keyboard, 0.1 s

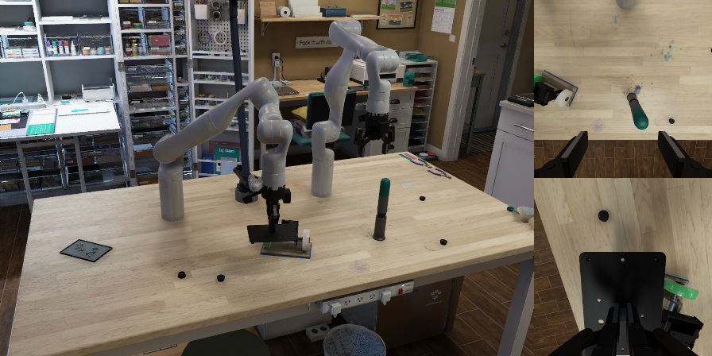R 26 729 1330, -1 100 0, -13 0 99, 7. L 376 559 1553, 0 100 0, 94 0 35, 85. Camera 891, 0 39 92, 100 -1 0

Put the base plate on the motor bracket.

R> d11 f2 w3 e5 x7
